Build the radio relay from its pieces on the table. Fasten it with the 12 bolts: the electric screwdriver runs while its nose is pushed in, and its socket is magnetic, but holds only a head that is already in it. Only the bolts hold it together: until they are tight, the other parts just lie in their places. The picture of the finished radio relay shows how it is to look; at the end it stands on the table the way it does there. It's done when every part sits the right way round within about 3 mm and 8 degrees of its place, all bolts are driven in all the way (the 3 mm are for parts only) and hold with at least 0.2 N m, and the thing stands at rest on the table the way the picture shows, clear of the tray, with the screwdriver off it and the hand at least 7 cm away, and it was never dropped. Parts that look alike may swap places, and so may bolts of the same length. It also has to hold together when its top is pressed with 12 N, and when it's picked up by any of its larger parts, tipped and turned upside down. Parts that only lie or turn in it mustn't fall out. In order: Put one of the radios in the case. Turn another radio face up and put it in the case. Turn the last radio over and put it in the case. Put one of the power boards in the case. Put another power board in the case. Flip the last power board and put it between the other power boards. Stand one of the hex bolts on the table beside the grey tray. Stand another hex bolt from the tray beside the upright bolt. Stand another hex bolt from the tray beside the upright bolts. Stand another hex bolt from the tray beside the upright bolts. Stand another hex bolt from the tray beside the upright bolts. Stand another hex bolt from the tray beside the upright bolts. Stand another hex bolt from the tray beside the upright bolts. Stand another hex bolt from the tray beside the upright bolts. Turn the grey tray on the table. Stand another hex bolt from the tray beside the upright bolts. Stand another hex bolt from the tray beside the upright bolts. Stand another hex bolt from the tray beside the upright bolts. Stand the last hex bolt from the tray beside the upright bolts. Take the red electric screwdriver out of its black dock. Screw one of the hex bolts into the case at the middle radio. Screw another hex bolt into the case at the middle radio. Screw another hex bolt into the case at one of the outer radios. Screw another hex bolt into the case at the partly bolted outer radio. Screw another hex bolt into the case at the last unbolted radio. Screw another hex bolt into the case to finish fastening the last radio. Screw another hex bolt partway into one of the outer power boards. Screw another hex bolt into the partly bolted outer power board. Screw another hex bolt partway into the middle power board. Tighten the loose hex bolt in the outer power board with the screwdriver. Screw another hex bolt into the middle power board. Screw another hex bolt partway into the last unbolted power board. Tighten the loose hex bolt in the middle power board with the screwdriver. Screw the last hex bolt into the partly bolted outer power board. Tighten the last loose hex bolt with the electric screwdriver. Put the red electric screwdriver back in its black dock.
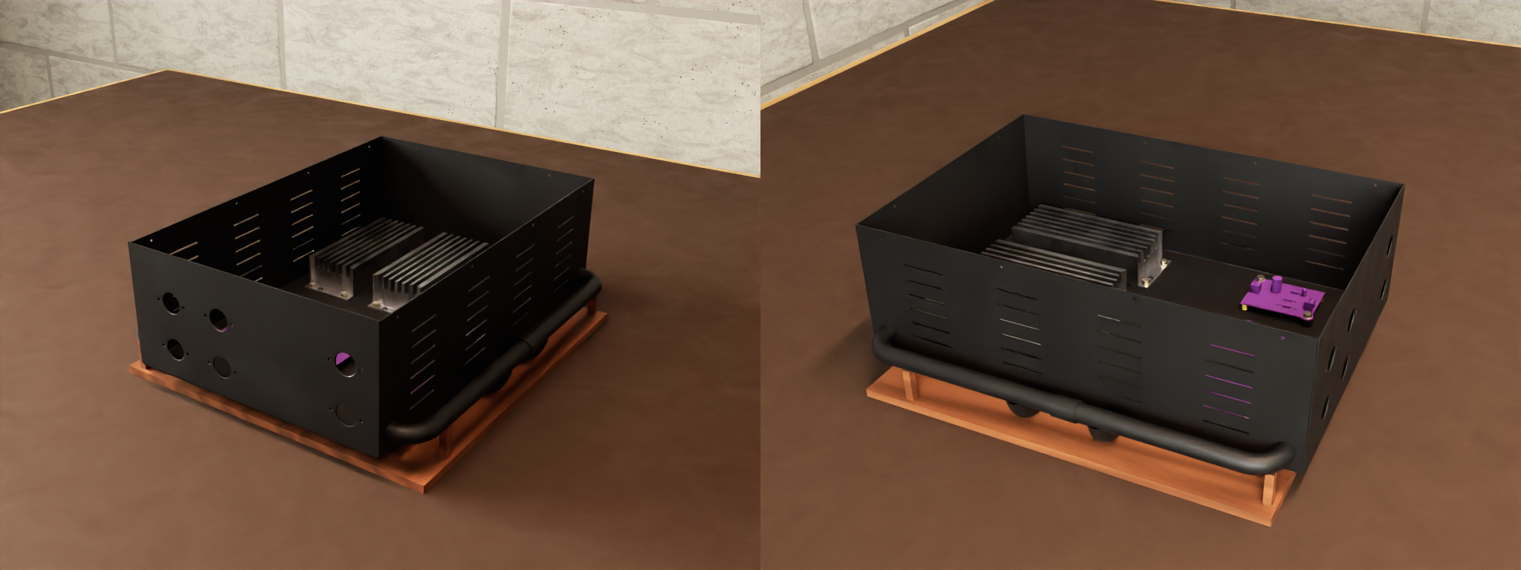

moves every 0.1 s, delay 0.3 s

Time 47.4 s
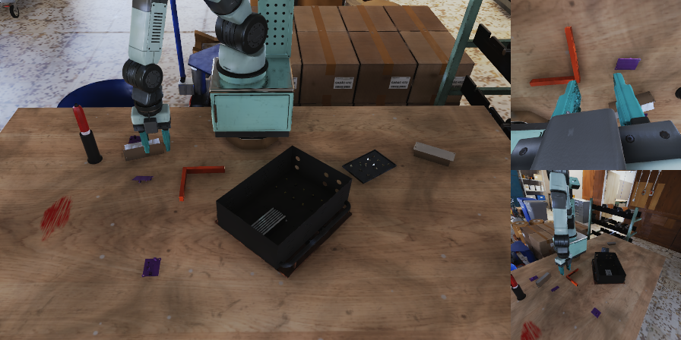C543 R435688471500600500401500485046e457557501

R491507522500520500500
R492509521500519500500
R492509522500520500500
R493509523500520501500
R494509524500520500500
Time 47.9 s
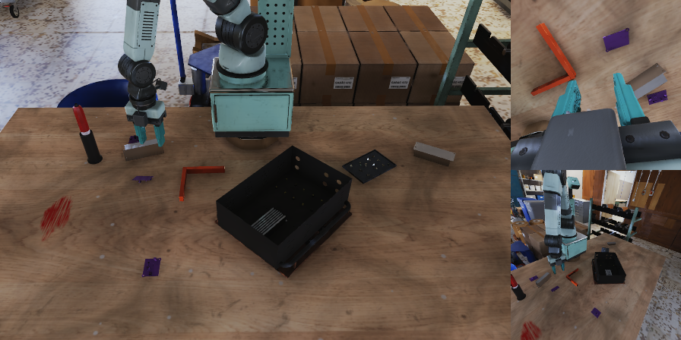C543 R428691483500600500403500524046e453557504

R493509523500520500500
R493509522500520500500
R493508522500520500500
R493507523500520500500
R493508523500520500500
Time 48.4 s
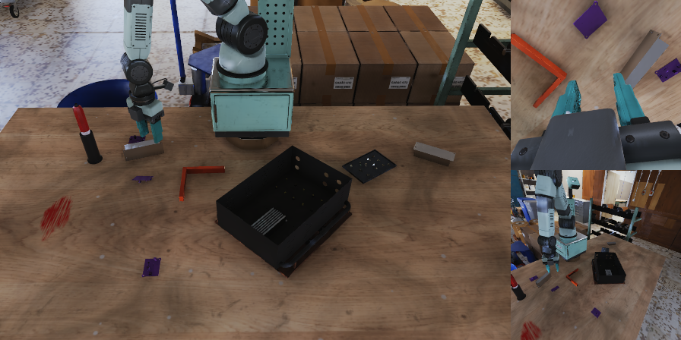C543 R425695494500600500418500557046e447559507

R494508523500520500500
R495508521500519500500
R495507521501518500500
R495507517501515500500
R495505514500512500500
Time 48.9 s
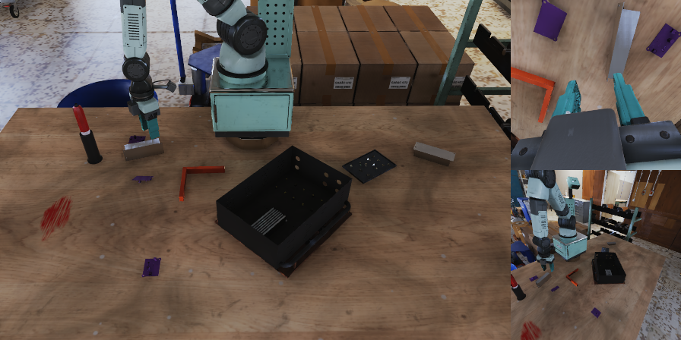C543 R421699506500600500442500582046e440562512

R496504510500509500500
R498503507500506500500
hold
R500500501
hold
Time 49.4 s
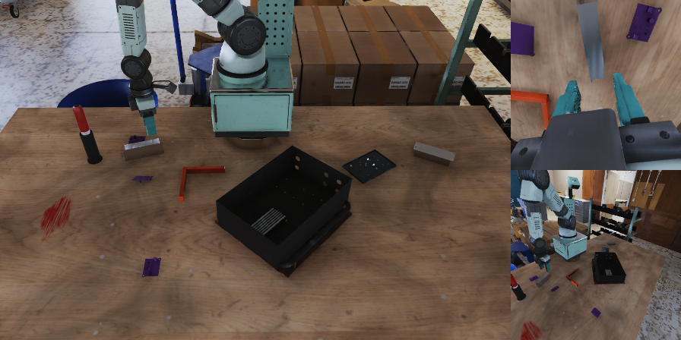C543 R419702514500600500465500594046e435564517

hold
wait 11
R498502499
R492508496
R486515493
R484518492500501500500
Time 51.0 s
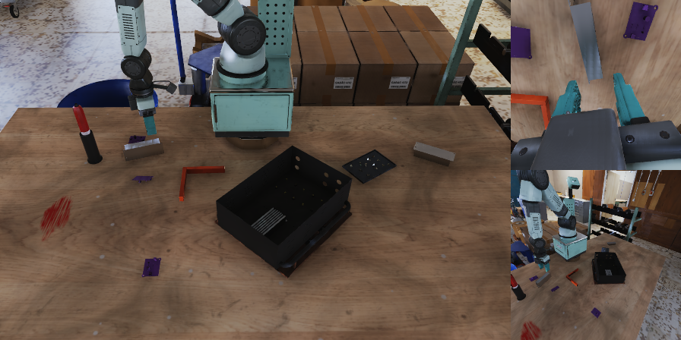C543 R419703515500600500467500594046e435564518

R486519492
R489520494
R493520497
R496518500
R498514500
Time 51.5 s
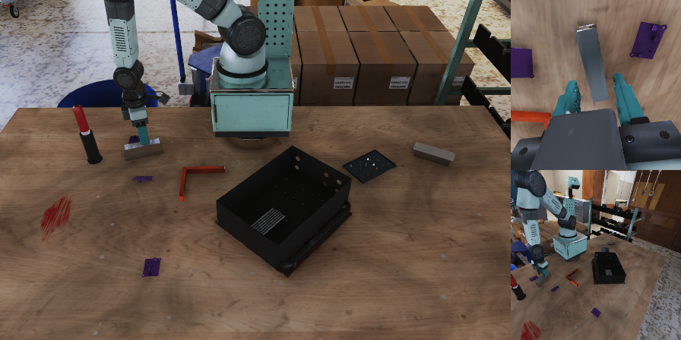C543 R413710512500600500468500595046e428571514

R499508500
hold
hold
hold
hold
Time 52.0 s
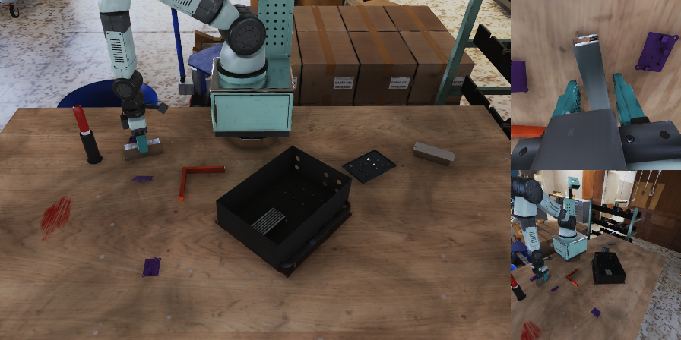C543 R411718511500600500468500595046e422579514

R500500500500500500460
R500500500500500500460
R500500500500500500460
R500500500500500500468
hold
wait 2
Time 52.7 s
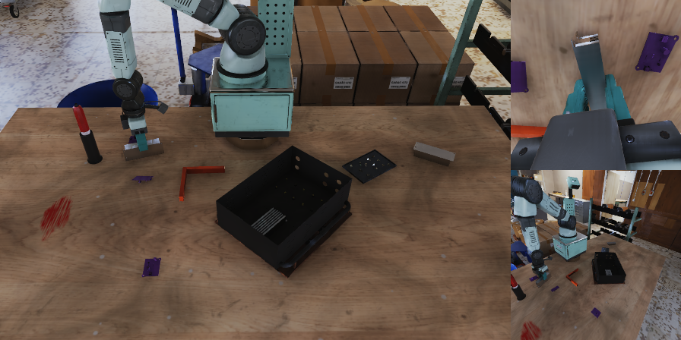C543 R411718511500600500468500595026e422579514

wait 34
R500499500
R500494497501500501500
R501487493504500502500
R502483487507500502500
R504481481509500503500
R505480474511501504500
R506481470513501504500e560501436
R507483466515501505500
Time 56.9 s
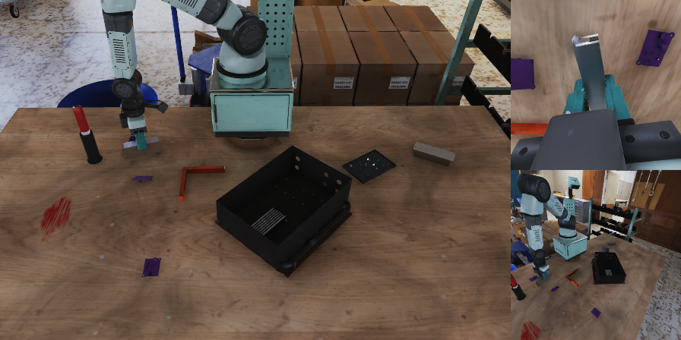C543 R411713508498600507468493594026e429576506

R507484465516501506500
R507487463517501506500
R506492463517500506500
R507498462518500506500
R506502463518501506500
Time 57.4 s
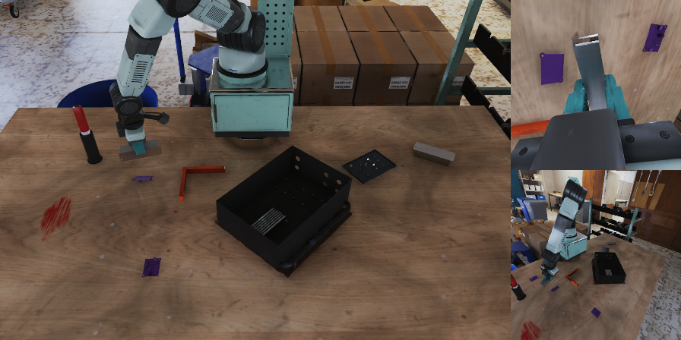C543 R414704492490595531471468590026e460578474

R506508464517501506500
R506514463517501506500
R505518466517501505500
R505521467516501504500
R505520472513500504500
